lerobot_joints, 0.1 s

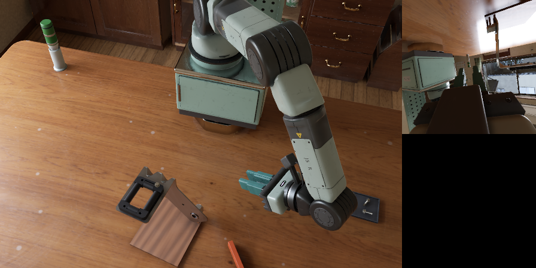R joints -30 64 14 81 -32 100 -9, 356 139 169, -38 -81 -44, 91 -41 -3, 20. Camera 923 170 1002, -62 -16 -77, -26 96 1
{"j1.pos": -30.1, "j2.pos": 64.3, "j3.pos": 13.6, "j4.pos": 81.0, "j5.pos": -31.7, "j6.pos": 100.0, "j7.pos": -9.2, "grip.pos": 21}

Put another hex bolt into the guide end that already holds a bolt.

{"j1.pos": -29.4, "j2.pos": 65.4, "j3.pos": 15.1, "j4.pos": 77.1, "j5.pos": -21.6, "j6.pos": 97.5, "j7.pos": -1.6, "grip.pos": 21}
